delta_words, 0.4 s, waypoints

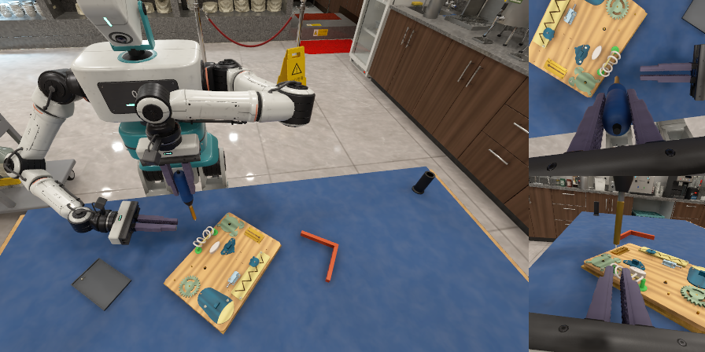R -278 678 404, 98 20 7, 6 5 -100, 12. L -206 504 412, 0 100 0, -99 0 -16, 32. Base. Camera 768, 2 73 68, 100 -2 0

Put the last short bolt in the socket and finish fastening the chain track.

R left 45 down 10 near 25 tipaway 21 cw 8 tipleft 18 L right 83 down 23 away 12 tipaway 0 close 9 B500500500
